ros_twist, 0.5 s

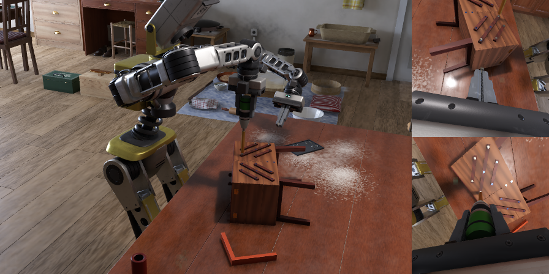R 368 -10 308, 0 0 -100, 100 6 0, 37. L 401 232 192, 0 -75 -66, -100 0 1, 2. Base. Camera 987 -1352 885, -45 79 -41, 86 50 2

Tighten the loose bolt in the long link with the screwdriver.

right_twist: {linear: {x: 0.024, y: 0.063, z: 0.039}, angular: {x: 0.00, y: 0.00, z: -0.04}}
right_gripper: {position: 0.000}
left_twist: {linear: {x: 0.000, y: -0.001, z: 0.000}, angular: {x: 0.00, y: 0.00, z: 0.00}}
left_gripper: {position: 0.000}
cmd_vel: {linear: {x: 0.000, y: 0.000}, angular: {z: 0.000}}
